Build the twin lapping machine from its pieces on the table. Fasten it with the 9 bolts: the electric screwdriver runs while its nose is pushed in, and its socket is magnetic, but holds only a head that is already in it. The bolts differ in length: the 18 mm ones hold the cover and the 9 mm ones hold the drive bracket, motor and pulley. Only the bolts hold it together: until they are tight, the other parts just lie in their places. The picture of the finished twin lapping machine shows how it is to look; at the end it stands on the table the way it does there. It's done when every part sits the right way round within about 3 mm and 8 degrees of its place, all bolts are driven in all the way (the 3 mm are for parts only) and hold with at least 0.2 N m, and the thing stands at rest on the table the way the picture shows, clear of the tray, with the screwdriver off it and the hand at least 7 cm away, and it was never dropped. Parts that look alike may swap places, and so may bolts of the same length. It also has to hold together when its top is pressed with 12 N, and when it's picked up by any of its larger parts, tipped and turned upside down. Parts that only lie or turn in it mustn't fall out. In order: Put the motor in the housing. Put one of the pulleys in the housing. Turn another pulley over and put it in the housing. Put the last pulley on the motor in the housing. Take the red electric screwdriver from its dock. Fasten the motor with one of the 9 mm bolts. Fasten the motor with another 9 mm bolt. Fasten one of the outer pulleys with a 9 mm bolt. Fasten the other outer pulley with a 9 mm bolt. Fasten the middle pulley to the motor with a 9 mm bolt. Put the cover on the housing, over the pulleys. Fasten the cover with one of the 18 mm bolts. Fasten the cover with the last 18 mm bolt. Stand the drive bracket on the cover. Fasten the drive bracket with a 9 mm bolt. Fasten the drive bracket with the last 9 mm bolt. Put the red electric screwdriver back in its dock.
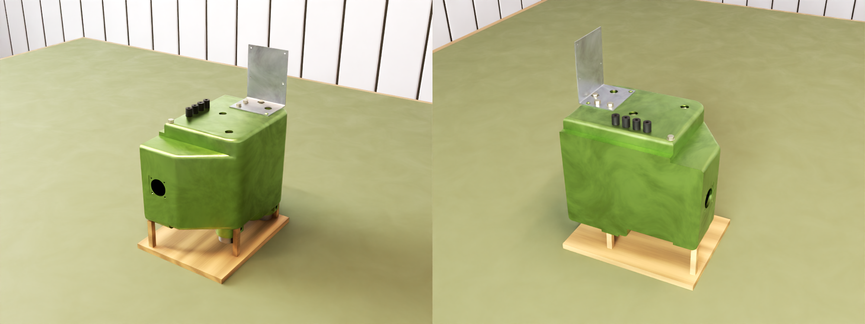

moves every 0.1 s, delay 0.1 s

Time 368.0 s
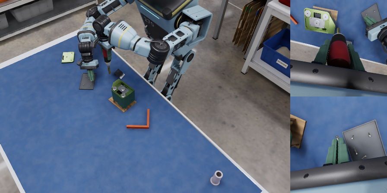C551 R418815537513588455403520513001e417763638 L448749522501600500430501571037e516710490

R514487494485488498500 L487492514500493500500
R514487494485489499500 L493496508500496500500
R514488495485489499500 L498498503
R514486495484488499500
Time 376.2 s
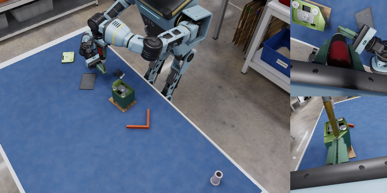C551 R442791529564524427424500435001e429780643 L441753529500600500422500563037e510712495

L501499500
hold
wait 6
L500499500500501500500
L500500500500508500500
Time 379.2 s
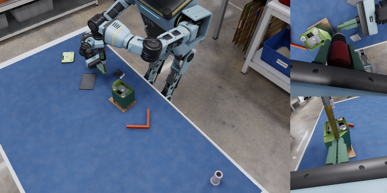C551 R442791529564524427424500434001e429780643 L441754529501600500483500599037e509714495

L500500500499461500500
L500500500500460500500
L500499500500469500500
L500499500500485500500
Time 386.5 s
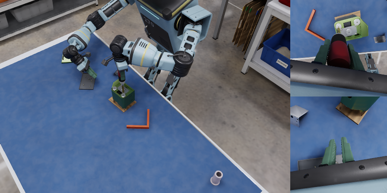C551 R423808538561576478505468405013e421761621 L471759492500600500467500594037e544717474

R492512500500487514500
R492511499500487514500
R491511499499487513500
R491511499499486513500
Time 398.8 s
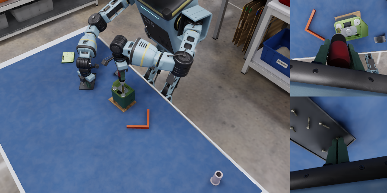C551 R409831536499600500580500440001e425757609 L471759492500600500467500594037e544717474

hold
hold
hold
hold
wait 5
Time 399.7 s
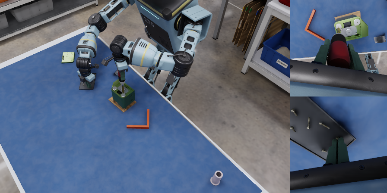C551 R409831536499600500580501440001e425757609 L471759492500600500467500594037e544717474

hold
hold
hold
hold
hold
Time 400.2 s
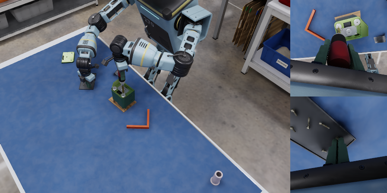C551 R409831536499600500580501440001e425757609 L471759492500600500467500594037e544717474

hold
hold
hold
hold
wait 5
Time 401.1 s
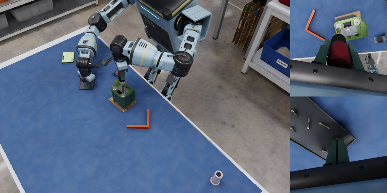C551 R409831536499600500580501440001e425757609 L471759492500600500467500594037e544717474

hold
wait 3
L500499500
L500501500
L500503500
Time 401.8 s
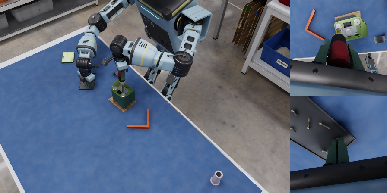C551 R409831536499600500580501440001e425757609 L471759492500600500467500594037e544717474

L500504500
L500504500
L500503500
L500503500
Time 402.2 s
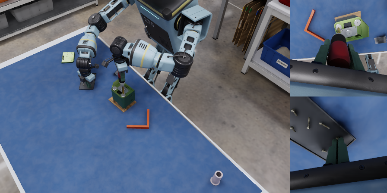C551 R409831536499600500580501440001e425757609 L470761492500600500467500594037e544718474

L500504500
L500504500
L500503501
L500499500
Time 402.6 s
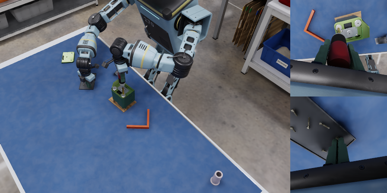C551 R409831536499600500580501440001e425757609 L470762492500600500467500594037e545719474

hold
hold
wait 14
L499500501
L498500501
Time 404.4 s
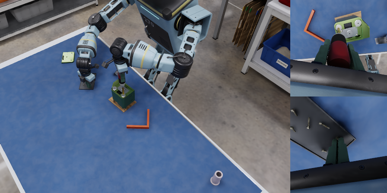C551 R409831536499600500580501440001e425757609 L470762492500600500467500594037e545719474

hold
hold
L500499500
L501499500
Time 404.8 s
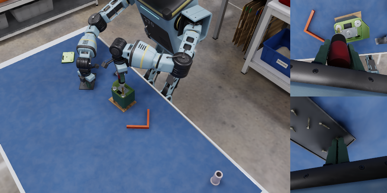C551 R409831536499600500580501440001e425757609 L470763492501600500467501594037e544719474

hold
L500499500
hold
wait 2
Le498512500
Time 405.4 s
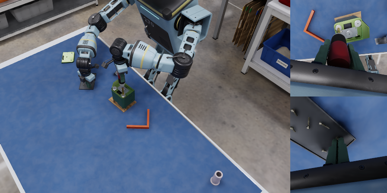C551 R409831536499600500580500440001e425757609 L470763492500600500467500594037e544719474

hold
hold
hold
hold
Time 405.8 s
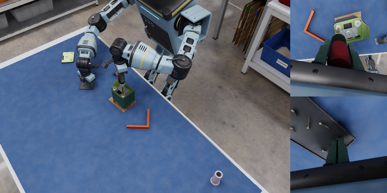C551 R409831536499600500580501440001e425757609 L470763492500600500467500594037e544722474

hold
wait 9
L500501500
L500504500
L500506500
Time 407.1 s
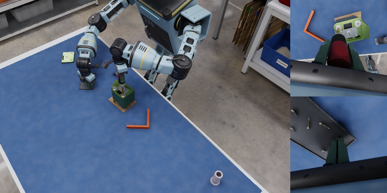C551 R409831536499600500580501440001e425757609 L470763492500600500467500594037e544722474

L500506500
L500507500
L500506500
L500506500
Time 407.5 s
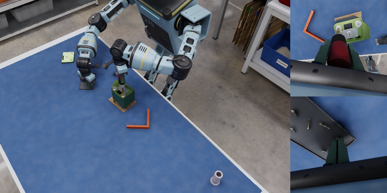C551 R409831536499600500580500440001e425757609 L470765492500600500467500594037e544723474

hold
L500506500
L500507500
hold
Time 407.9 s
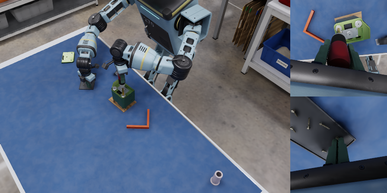C551 R409831536499600500580500440001e425757609 L470765492500600500467501594037e544723474

hold
hold
hold
hold
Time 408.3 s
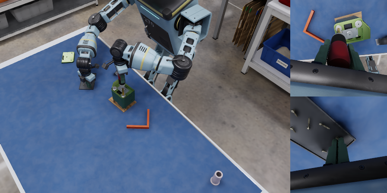C551 R409831537499600500580501440001e425757609 L470765492500600499467501594037e544723474

L500507500
hold
hold
hold
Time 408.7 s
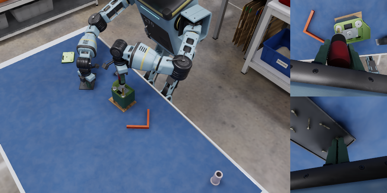C551 R409831536499600500580501440001e425757609 L470765492500600499467501594037e544723474

hold
L500507500
hold
hold
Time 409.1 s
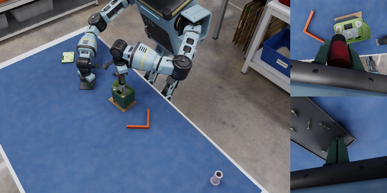C551 R409831536499600500580501440001e425757609 L470765492500600499467501594037e544723474

hold
L500507500
hold
hold
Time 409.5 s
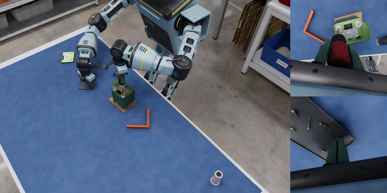C551 R409831536499600500580501440001e425757609 L470765492500600499467501594037e544723474

L500507500
hold
hold
L499507500
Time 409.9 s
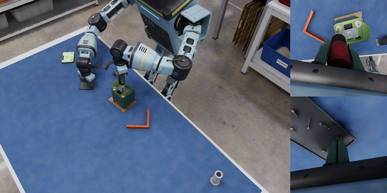C551 R409831536499600500580501440001e425757609 L470766492500600499467501594037e544723474

hold
L500507500
hold
hold
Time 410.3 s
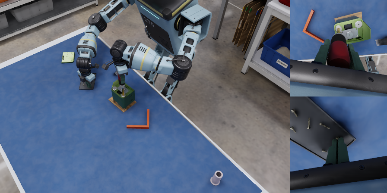C551 R409831536499600500580501440001e425757609 L470766492500600500466500594037e544723474

hold
hold
hold
Le495535504
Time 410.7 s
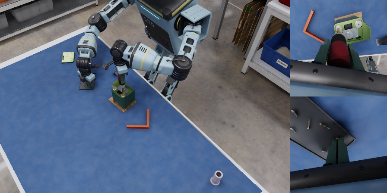C551 R409831536499600500580501440001e425757609 L470766492500600499467501594037e544723474

hold
L500506500
L499501500e501498499
L499496500e501492499
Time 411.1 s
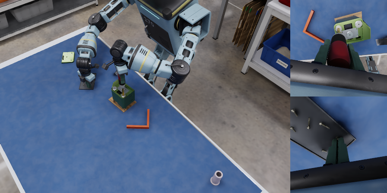C551 R409831536499600500580501440001e425757609 L470766492500600499467501594037e542731475

L500493500
R500499500 L500491501e502489499
R501496501 L500489501
R501490501500501499500 L499490501e500486499
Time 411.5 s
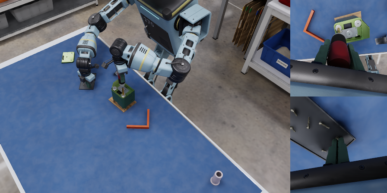C551 R409831536499600500580501440001e425757609 L470763492500600500467500594037e543728474

R502486500500503497500 L497491503500499500500e499483500
R505485499500506494500 L494487507500496500500e495479502
R509485499500509491500 L488484516500493500500e487480506
R511488500501511488500 L483485524500490500500
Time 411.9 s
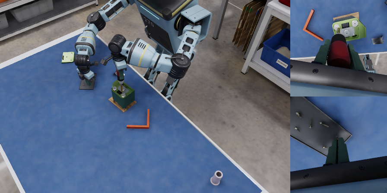C551 R411825536505600500576496435001e424755610 L468758495500600500463500593037e542721475

R512489499501513486500 L478486529500488500500e474481513
R513491499500514486500 L475488532500486500500e472478515
R513491499500513486500 L474488534500485500500
R513491499500513486500 L475489535500485500500
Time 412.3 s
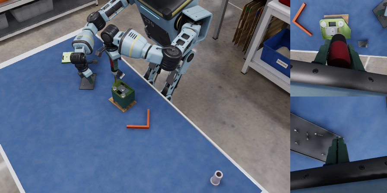C551 R415820536522598498562484423001e424754610 L460753505500600500449500586037e531713480

R512488497500514486500 L475487535500485501500
R512490499501514486500 L475489534500486500500
R512490499500513486500 L476490532500487500500
R511489498500513486500 L480491527500489500500
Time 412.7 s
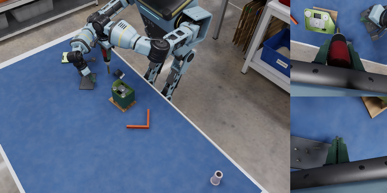C551 R421815535543590491538474411001e423756612 L447748522501600500430500571037e518709489

R511489497500513486500 L486494519500492500500
R512489497500514486500 L492496511500495500500
R512489498500514486500 L497498504
R512489499500513486500 L499499501
